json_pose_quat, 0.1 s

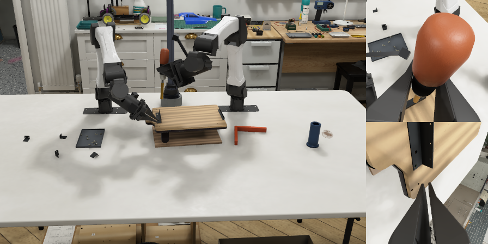R 385 -69 110, 15 80 -58, -23 60 77, 6. L 272 -44 273, -36 -81 -47, -86 48 -18, 29. Camera 1876 -40 835, -90 5 -44, 5 100 0
{"right": {"position": [0.385, -0.069, 0.110], "rotation": [0.121, -0.068, 0.885, 0.444], "gripper": 0.006}, "left": {"position": [0.272, -0.044, 0.273], "rotation": [0.402, 0.389, -0.762, 0.326], "gripper": 0.029}}

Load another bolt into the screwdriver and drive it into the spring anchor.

{"right": {"position": [0.386, -0.085, 0.111], "rotation": [0.170, -0.120, 0.891, 0.404]}, "left": {"position": [0.257, -0.019, 0.316], "rotation": [0.375, 0.371, -0.761, 0.377], "gripper": 0.019}}
